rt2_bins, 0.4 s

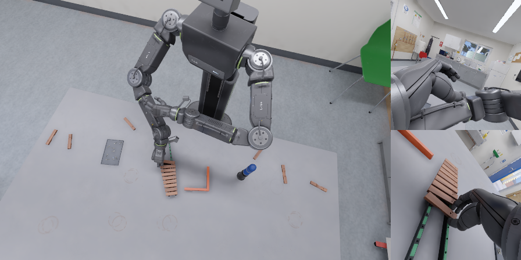R 548 6 34, 0 -6 -100, 92 39 -2, 18, tips 13 25 104, 20 56 105, 5 56 105, -8 35 48, -18 34 44. L 396 -121 346, -35 -89 -29, -83 44 -35, 32, tips 12 -17 104, 20 -62 106, 6 -62 105, -8 -34 55, -18 -33 50. Base. Camera 728 272 1137, -36 -17 -92, -53 85 5

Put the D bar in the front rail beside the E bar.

0 130 124 128 128 128 126 185 127 127 128 128 129 128 128 128 128 128 128 130 127 129 130 128 128 128 128 128 128 153 128 128 128 128 128 128 128 128 128 128 128 128 128 128 128 128 128 128
